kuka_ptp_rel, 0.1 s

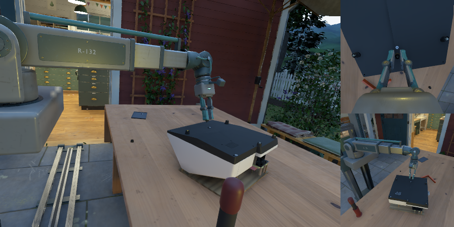R joints -17 90 93 93 -22 -91 -89, 691 101 949, 10 -36 -93, -96 -27 0, 14. Torso joints 668. Base. Camera 261 -583 1163, 35 90 -26, 94 -33 10

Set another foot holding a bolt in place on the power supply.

GRIP(9.5)
